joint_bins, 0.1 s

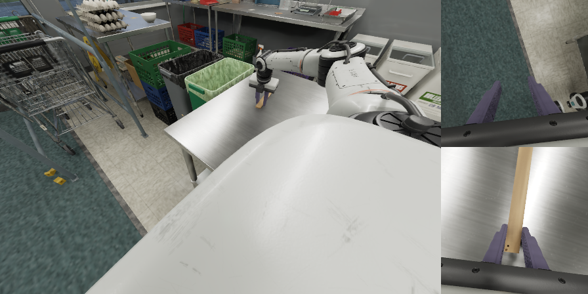R joints 85 74 -106 53 83 -62 64, 421 -753 23, 6 -34 -94, -99 -17 0, 30. L joints 103 58 -82 94 93 -98 26, 514 329 256, 20 -4 -98, -18 -98 0, 56. Torso joints 304. Base. Head -49 51. Camera 120 -58 508, 41 -48 -78, -75 -66 0

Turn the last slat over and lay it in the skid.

134 131 131 134 125 119 129 40 128 128 128 128 128 128 128 112 128 128 128 128 128 128
